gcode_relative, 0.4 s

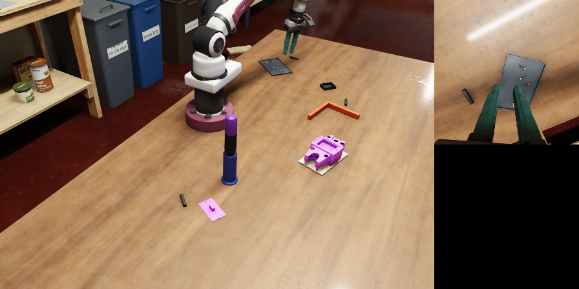R 70 512 841, -11 -2 -99, -53 -85 8, 22. Camera 630 -968 1528, -42 68 -61, 85 53 0

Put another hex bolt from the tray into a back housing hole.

G91 G1 X-51.2 Y11.6 Z-7.1 A0.8 B-4.8 C14.6 S21.8
